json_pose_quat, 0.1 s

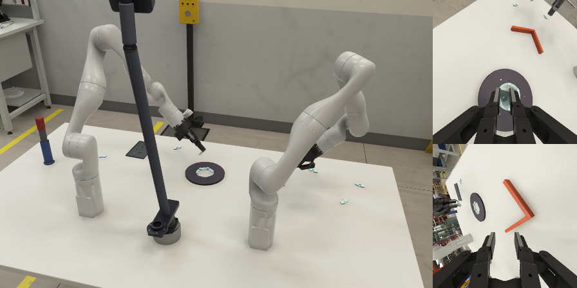R 412 -395 127, 1 72 -70, -11 -69 -71, 34. L 462 6 114, 0 -68 -74, -85 -38 36, 15. Camera -1001 -411 991, 85 20 -49, 24 -97 2
{"right": {"position": [0.412, -0.395, 0.127], "rotation": [0.388, -0.920, 0.054, 0.019], "gripper": 0.034}, "left": {"position": [0.462, 0.006, 0.114], "rotation": [0.319, 0.813, -0.454, 0.175], "gripper": 0.015}}

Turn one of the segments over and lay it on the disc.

{"right": {"position": [0.400, -0.450, 0.117], "rotation": [0.315, -0.939, 0.129, 0.041]}, "left": {"position": [0.458, 0.004, 0.101], "rotation": [0.269, 0.839, -0.451, 0.145], "gripper": 0.009}}
